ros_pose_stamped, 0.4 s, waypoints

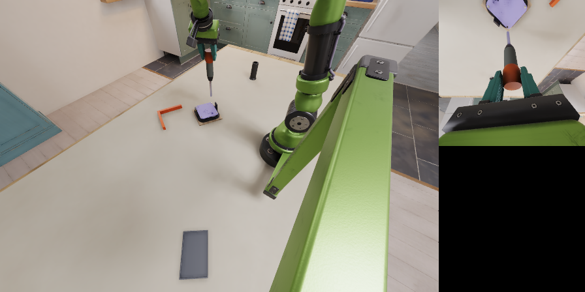R 414 -74 1032, 15 -36 -92, 93 37 0, 37. Camera 21 439 1297, 33 -49 -81, -83 -56 0
pose: {position: {x: 0.4143, y: -0.0739, z: 1.0320}, orientation: {x: 0.551, y: 0.810, z: -0.111, w: 0.166}}
gripper: {position: 0.0366}

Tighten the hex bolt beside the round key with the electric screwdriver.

pose: {position: {x: 0.4146, y: -0.0703, z: 1.0290}, orientation: {x: 0.551, y: 0.810, z: -0.109, w: 0.167}}
gripper: {position: 0.0267}
